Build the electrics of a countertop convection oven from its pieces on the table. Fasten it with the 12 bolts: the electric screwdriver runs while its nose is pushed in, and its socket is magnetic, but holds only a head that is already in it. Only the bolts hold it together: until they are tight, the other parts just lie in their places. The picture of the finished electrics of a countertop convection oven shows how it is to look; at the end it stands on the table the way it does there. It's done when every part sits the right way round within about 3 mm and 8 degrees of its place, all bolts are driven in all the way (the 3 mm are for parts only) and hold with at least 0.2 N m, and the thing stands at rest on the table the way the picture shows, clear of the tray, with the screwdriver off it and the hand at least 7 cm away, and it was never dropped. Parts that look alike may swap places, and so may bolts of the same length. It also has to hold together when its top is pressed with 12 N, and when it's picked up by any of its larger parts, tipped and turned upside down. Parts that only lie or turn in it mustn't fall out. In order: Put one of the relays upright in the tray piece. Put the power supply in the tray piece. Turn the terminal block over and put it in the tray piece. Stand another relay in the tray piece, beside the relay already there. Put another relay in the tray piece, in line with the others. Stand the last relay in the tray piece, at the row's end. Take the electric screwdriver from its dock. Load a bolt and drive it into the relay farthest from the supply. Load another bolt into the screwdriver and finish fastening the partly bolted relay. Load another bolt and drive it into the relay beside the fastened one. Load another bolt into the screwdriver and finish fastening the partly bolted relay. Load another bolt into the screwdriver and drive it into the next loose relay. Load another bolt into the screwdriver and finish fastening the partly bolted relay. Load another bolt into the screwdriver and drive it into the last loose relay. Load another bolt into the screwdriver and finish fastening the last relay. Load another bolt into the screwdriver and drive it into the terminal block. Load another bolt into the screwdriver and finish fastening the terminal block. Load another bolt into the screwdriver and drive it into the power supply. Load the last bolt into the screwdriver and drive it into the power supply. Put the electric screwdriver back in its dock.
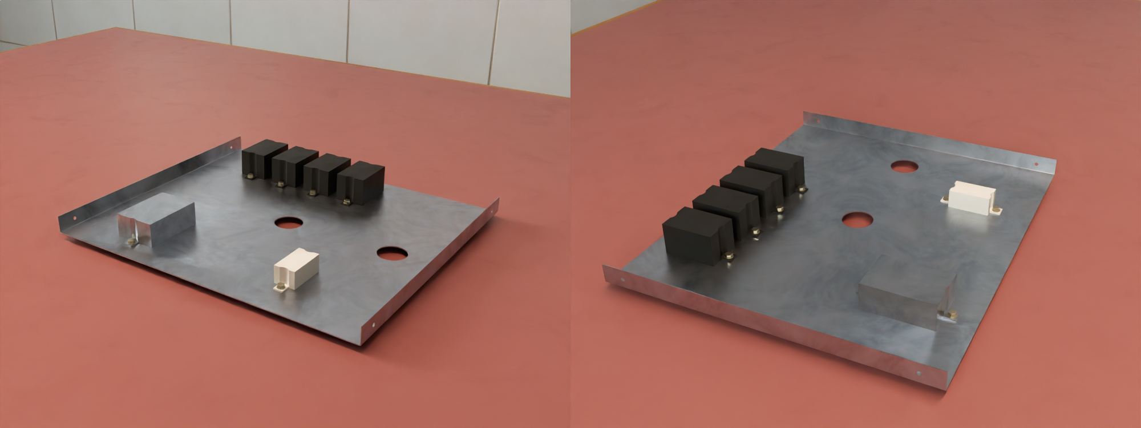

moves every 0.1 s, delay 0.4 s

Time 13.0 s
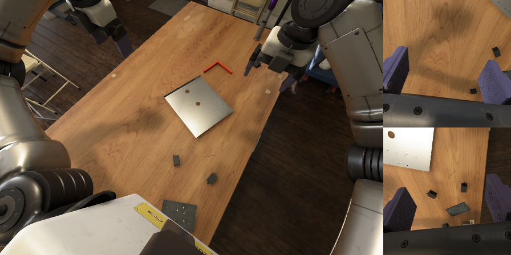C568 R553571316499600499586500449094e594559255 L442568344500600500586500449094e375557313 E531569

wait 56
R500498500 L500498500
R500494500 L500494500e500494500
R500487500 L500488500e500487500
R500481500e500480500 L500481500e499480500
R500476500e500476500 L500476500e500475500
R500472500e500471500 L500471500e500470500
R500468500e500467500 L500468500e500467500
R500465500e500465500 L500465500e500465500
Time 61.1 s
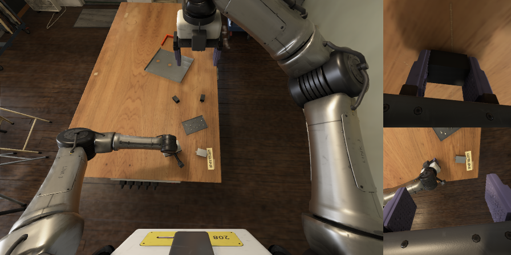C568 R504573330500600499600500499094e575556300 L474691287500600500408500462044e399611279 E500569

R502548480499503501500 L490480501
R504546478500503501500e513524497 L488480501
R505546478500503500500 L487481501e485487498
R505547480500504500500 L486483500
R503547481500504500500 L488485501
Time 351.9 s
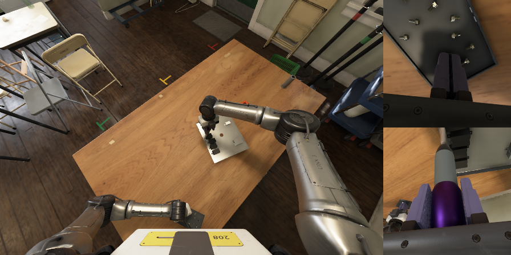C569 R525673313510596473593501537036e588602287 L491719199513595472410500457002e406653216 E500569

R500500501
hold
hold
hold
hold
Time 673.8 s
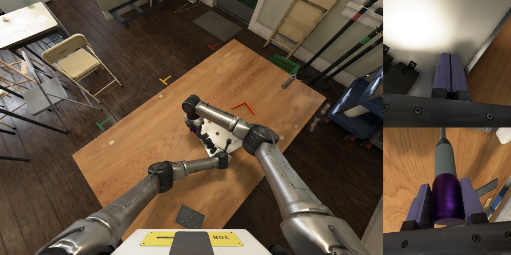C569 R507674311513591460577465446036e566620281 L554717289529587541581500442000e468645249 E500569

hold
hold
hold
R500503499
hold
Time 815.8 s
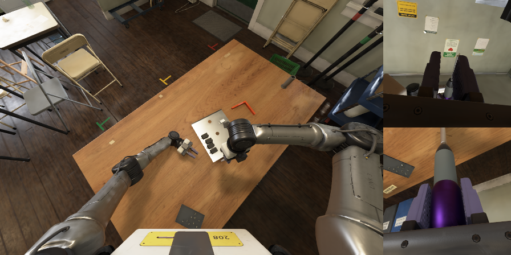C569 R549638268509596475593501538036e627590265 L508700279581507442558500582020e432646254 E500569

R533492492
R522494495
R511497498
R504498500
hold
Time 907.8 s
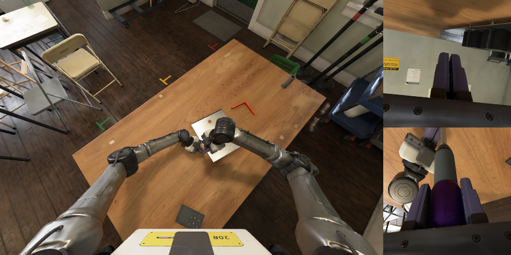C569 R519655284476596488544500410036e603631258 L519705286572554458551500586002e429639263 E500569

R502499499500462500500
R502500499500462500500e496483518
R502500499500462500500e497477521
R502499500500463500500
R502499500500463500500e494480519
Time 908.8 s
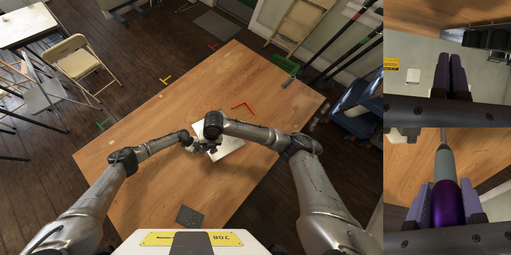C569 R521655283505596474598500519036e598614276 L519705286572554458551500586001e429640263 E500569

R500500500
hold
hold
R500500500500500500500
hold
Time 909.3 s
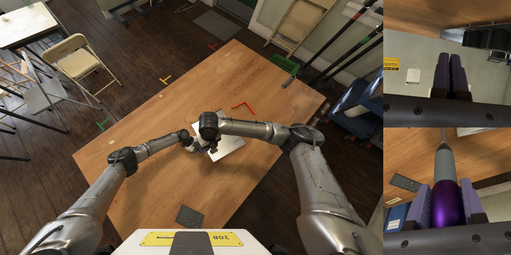C569 R522655284512596476588501547036e596611279 L519705286572554458551500586002e429639263 E500569

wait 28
R501500501
hold
R501500501
hold
hold
hold
hold
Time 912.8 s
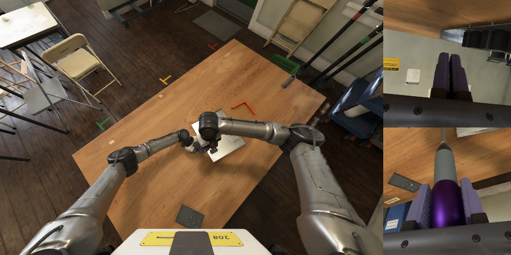C569 R522655284512596476588501547036e597611279 L519705286572555458551500586002e429639263 E500569

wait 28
R500500501
hold
R499500501
R499500501
hold
hold
hold
hold
hold
hold
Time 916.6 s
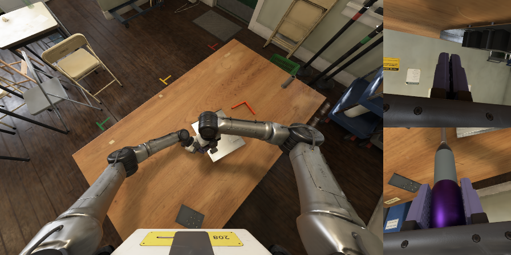C569 R522655284512596476588501547036e596611279 L519705286572555458551500586002e429639263 E500569

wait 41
R500500500
hold
R500500499500501500500
R500500499500505500500
R500500499500511500500
R499500499500520500500
R498500498500527500500
R498500499500533500500e509506491
R498500499500537501500
R498500500499538501500
R497500500499538500500
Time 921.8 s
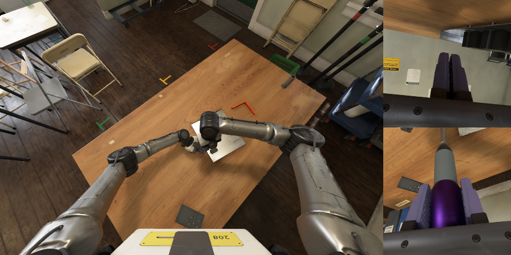C569 R522655284507596474596500528036e598613277 L519705286572555458551500586002e429639263 E500569

R496500501500538500500
R497500502500538501500
R499499502500537501500
R499499502500537501500
R499500502500535501500
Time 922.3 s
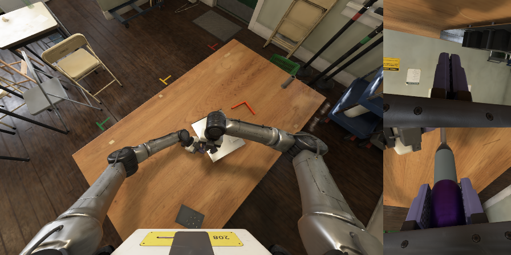C569 R520655283491597475593499463036e603618270 L519705286572555457551500586001e429639263 E500569

R499500502500532500500e505507489
R499500502500525500500
R500501501500516500500
R500501501500508500500
R500501501500503500500
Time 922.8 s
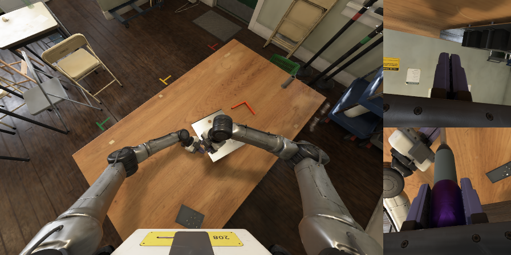C569 R519655284478596486551499414036e606623264 L519705286572554458551500586001e429639263 E500569

hold
hold
hold
hold
hold
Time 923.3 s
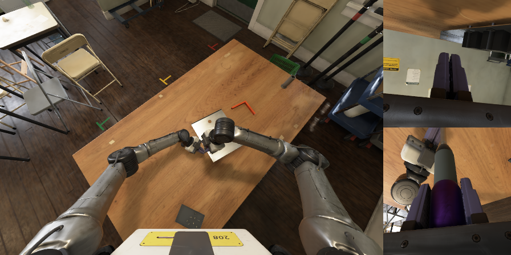C569 R519656285476597491531499405036e606624262 L519706286572555458551500586002e429640263 E500569

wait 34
R500500500
R500499500
R500498500
R500497500
R500495500
R500493500
R500493501
R500494500
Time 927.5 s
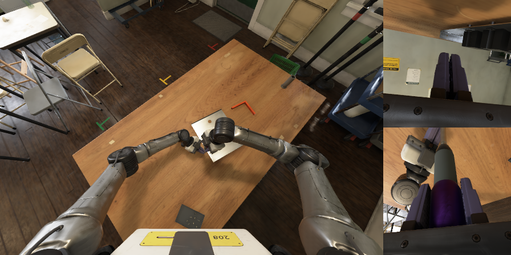C569 R519655284476597491532499405036e606624262 L519705286572554458551500586002e429639263 E500569

R500496500
R501497500
R503497499
R504496498 L500501500
R504497497
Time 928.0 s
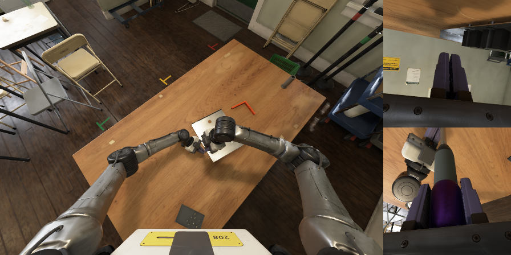C569 R519653284476597491532499405036e606623263 L519705286572554458551500586002e429639263 E500569

R503497498
hold
hold
R500499500
hold
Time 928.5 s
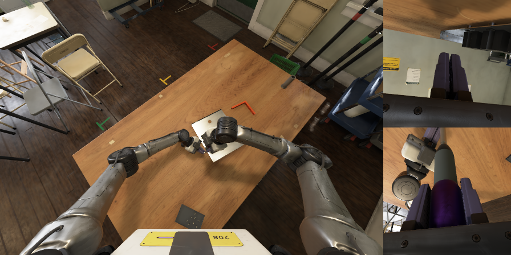C569 R521652283476597491532499405036e608623262 L519706286572554458551500586002e429640263 E500569

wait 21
R499501501
R498504501
R496506501
R495506501
R497505502
R499503502 L500499500
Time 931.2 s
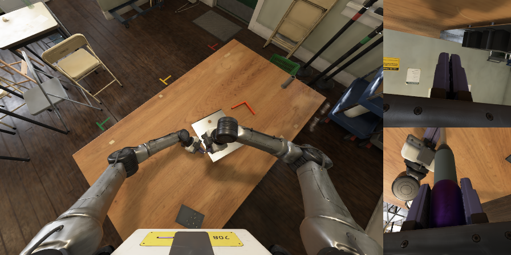C569 R521652284476597491532499405036e608623262 L519706286572554458551500586002e429640263 E500569

R501502501
R501502500
L500500501
R501501501
R501501501
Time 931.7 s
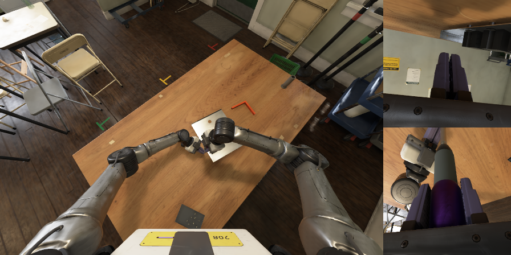C569 R519655284476597491532499405036e606624262 L519705286572554458551500586002e429640263 E500569

hold
R500501500
hold
hold
hold
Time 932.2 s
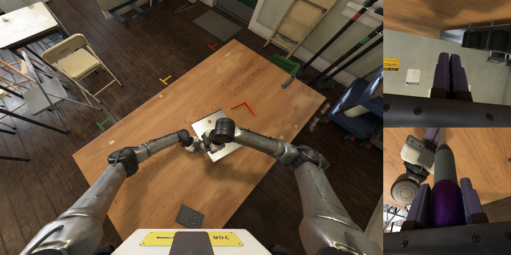C569 R519656284475597491532499405036e607625262 L519706286572555458551500586002e429640263 E500569

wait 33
R500500500
R499500500
hold
R499499500
hold
hold
hold
hold
hold
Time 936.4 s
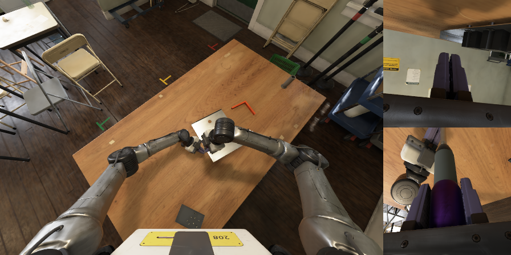C569 R519655284476597491532499405036e606625262 L519706286572554458551500586002e429639263 E500569

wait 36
R499500501
R499500502
hold
hold
hold
hold
hold
hold
hold
hold
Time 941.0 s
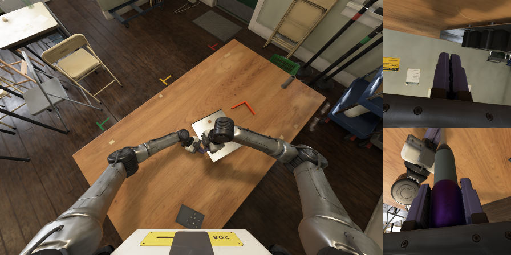C569 R519655285476597491532499405036e606625262 L519706286572555458551500586002e429640263 E500569

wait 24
R500500500
R500500499
R500500499500498500500
R501500498500494500500
R501500499500487500500
R501500499500479500500e500491509
R501500499500471500500
R502499499500466500500
R502499499500463500500 L500499500
R502500498500463500500
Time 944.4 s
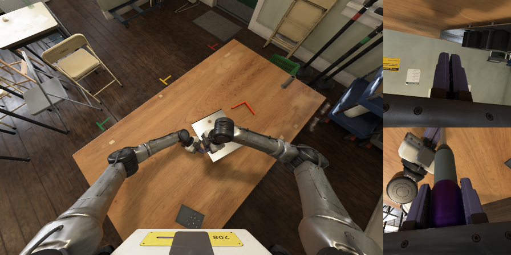C569 R519656284477597488544499410036e606623264 L519706286572555458551500586002e429640263 E500569

R502500499500462500500
R502499499500462500500
R502499499500462500500
R502500499500462500500
R502500500499463500500
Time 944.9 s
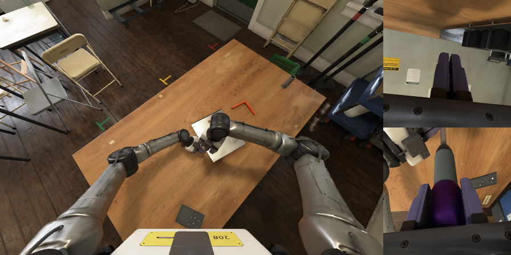C569 R520656283490596476592500460036e603618271 L519705286572554458551500586002e429640263 E500569

R502500500499465500500
R501500501499470500500
R501500501499477500500
R500500500499485500500
R500500500
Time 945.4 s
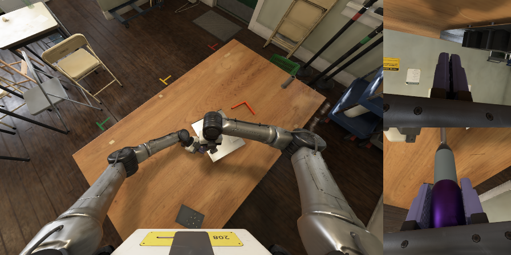C569 R521656283505596474598500519036e598613277 L519706286572554457551500586002e429640263 E500569

R500500500499498501500
hold
hold
hold
hold
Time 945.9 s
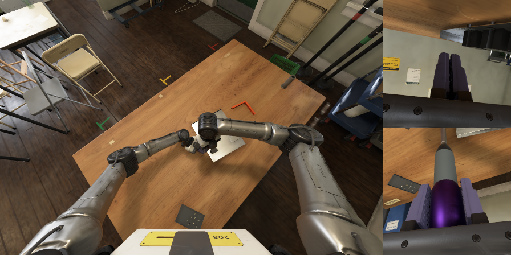C569 R522656284513596476588500547036e596612279 L519705286572554457551500586002e429640263 E500569

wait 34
L500500500500500500514
hold
hold
hold
hold
R500499500 L498501501
R502498498 L496501503
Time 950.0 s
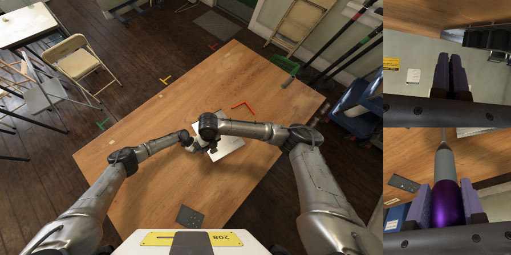C569 R522656283512596475588501548036e596612278 L519705286572554457551500586016e429640263 E500569

R503497496e504496501 L491500504
R505496495 L486499504500500501493
R506495496 L483499499501499503500
R507494497 L484500490503498506500
R509496501 L490501476504498509500e475492501
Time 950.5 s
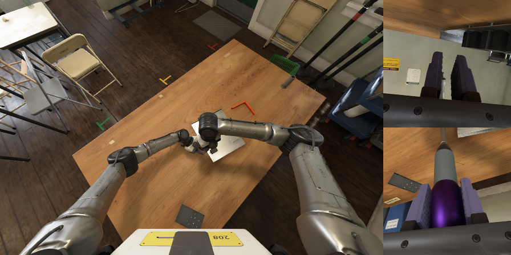C569 R522656283512596476588501548036e597611278 L518706286572554457551500586016e428639263 E500569

R511498505 L496501464504498511500
R511500512 L499502457505497512500
R511501517 L499503454506497513500
R510503522 L498503454506497513500
R509506526 L499502453505497513500
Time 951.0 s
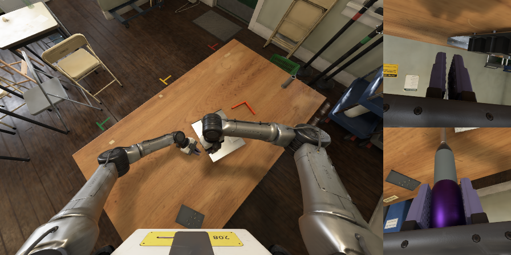C569 R527654282512596475588501548036e601609277 L511706278566565463548502588007e417636263 E500569

R509508529 L498503451505497514500
R509508529 L498503449505496514500
R509508528 L498502451506496513500e501526464
R508509527 L499501453506496513500e503533450
R507510523 L499501455506497514500e506534442
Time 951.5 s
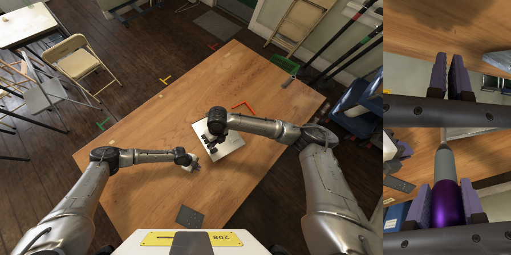C569 R531656292512596475588502547036e603607277 L511707256552581472543503590007e413636262 E500569

R505510519 L499500455506497514500e511532438
R504509514 L499500454506497513500e513527434
R503507510 L499501451506496513500e516523429
R502505506 L498502449506496514500e518518426
R500503503 L499501449506497514500e520512425
